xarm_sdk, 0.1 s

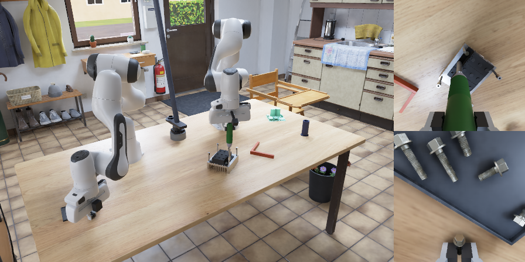R 444 -678 14, 0 -1 -100, -48 88 -1, 4. L 476 22 228, 2 -1 -100, -42 -91 0, 30. Camera 1548 -870 845, -76 50 -41, 56 83 -3
right.set_servo_cartesian([443.6, -678.4, 14.4, -179.4, -0.3, -151.5])
right.set_gripper_position(42)
left.set_servo_cartesian([476.1, 21.9, 227.5, 179.8, -1.3, -24.7])
left.set_gripper_position(324)

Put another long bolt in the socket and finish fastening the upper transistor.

right.set_servo_cartesian([443.4, -678.0, 25.0, -179.7, -0.2, -151.7])
right.set_gripper_position(46)
left.set_servo_cartesian([475.7, 22.9, 229.0, 179.9, -1.3, -24.7])
left.set_gripper_position(2)
